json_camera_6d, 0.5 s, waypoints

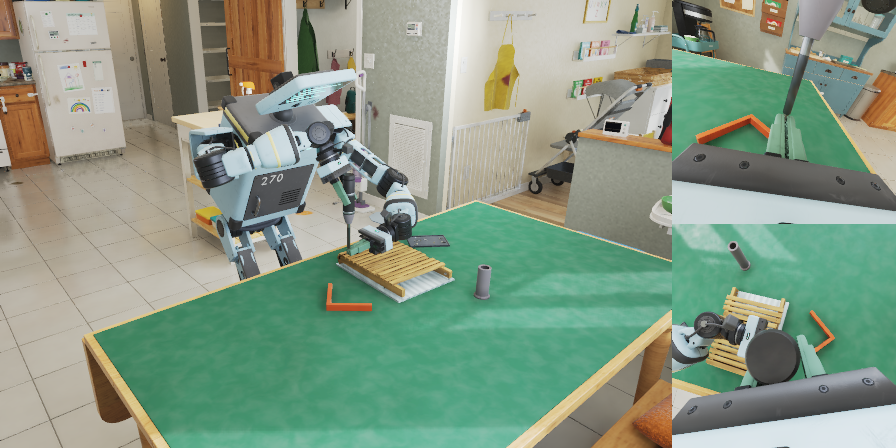R 39 -74 1547, 45 88 11, -45 33 -83, 36. L 47 83 1617, -80 36 -49, -59 -30 75, 2. Base. Camera 804, 0 -93 -37
{"right": {"position": [0.039, -0.074, 1.547], "rotation": [0.770, -0.328, -0.547, -0.448, 0.334, -0.830], "gripper": 0.036}, "left": {"position": [0.047, 0.083, 1.617], "rotation": [-0.123, -0.883, -0.452, -0.591, -0.301, 0.748], "gripper": 0.002}, "base": [0.000, 0.000, 0.000]}

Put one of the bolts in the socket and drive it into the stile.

{"right": {"position": [0.038, -0.075, 1.548], "rotation": [0.769, -0.327, -0.549, -0.448, 0.336, -0.829], "gripper": 0.026}, "left": {"position": [0.046, 0.082, 1.618], "rotation": [-0.122, -0.884, -0.452, -0.589, -0.302, 0.750], "gripper": 0.000}, "base": [0.000, 0.000, 0.000]}
